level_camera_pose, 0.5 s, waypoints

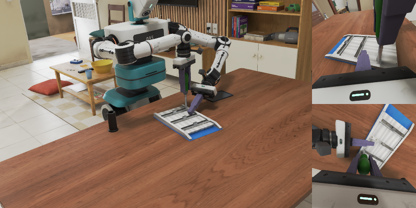R 103 592 1582, 0 100 -1, -61 -1 -79, 35. L 120 693 1527, -54 46 -70, -79 1 62, 0. Base. Camera 722, -3 39 92, 100 7 0
R526648646500600499439499421035 L530673632446546430421501562000 B500500500

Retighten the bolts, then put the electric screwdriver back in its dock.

R525648645500600500439500421000 L530674632446547431421500562000
